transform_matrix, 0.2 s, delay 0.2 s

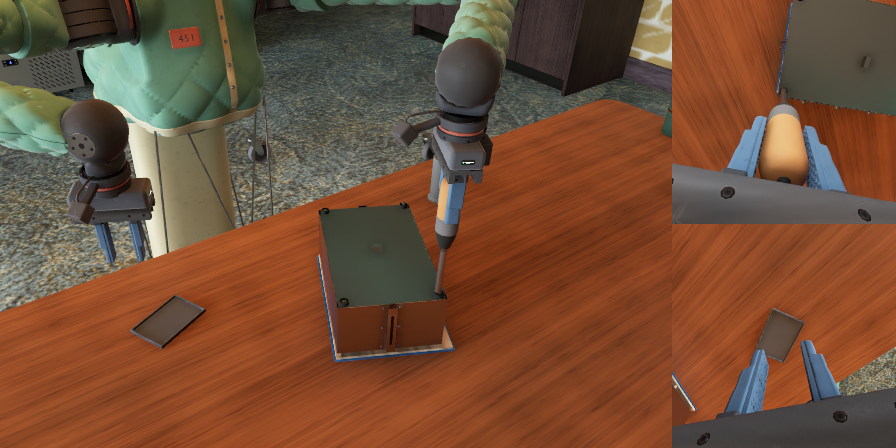R 658 -378 210, -1 1 -100, -47 -88 -1, 34. L 934 34 292, -1 -1 -100, -87 50 0, 35. Camera 1476 -539 791, -68 46 -57, 56 83 0
right matrix: 0.881 -0.473 -0.009 0.658 -0.473 -0.881 0.012 -0.378 -0.013 -0.006 -1.000 0.210; gripper: 0.034
left matrix: -0.501 -0.865 -0.011 0.934 -0.865 0.501 -0.014 0.034 0.017 0.003 -1.000 0.292; gripper: 0.035

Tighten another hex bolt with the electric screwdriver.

right matrix: 0.881 -0.472 -0.009 0.659 -0.472 -0.881 0.012 -0.378 -0.014 -0.006 -1.000 0.210
left matrix: -0.501 -0.865 -0.009 0.935 -0.865 0.501 -0.010 0.035 0.013 0.003 -1.000 0.296; gripper: 0.025
